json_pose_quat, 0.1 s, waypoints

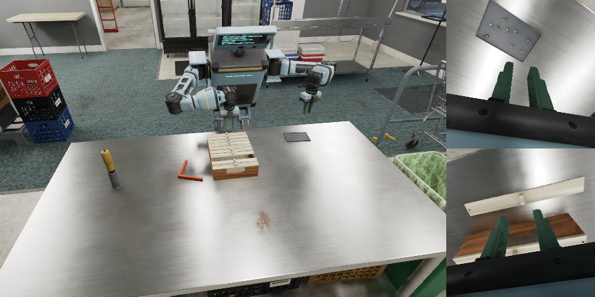R 363 -91 851, 1 0 -100, 0 100 0, 35. L 407 370 942, 0 0 -100, -26 97 0, 22. Base. Camera 1688 -308 1681, -79 11 -60, 14 99 0
{"right": {"position": [0.363, -0.091, 0.851], "rotation": [0.005, 0.000, 1.000, -0.001], "gripper": 0.035}, "left": {"position": [0.407, 0.370, 0.942], "rotation": [0.001, -0.131, 0.991, -0.001], "gripper": 0.022}, "base": [0.000, 0.000, 0.000]}

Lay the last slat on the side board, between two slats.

{"right": {"position": [0.363, -0.090, 0.845], "rotation": [0.002, -0.008, 1.000, -0.003], "gripper": 0.038}, "left": {"position": [0.406, 0.369, 0.942], "rotation": [-0.002, -0.133, 0.991, 0.000]}, "base": [-0.001, 0.000, 0.001]}
